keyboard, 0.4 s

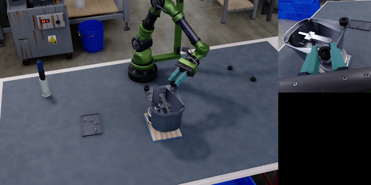R 148 998 1339, -65 39 -65, -70 1 71, 28. Camera 1209, -1 62 78, 100 2 0

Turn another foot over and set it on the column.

> f1 z11
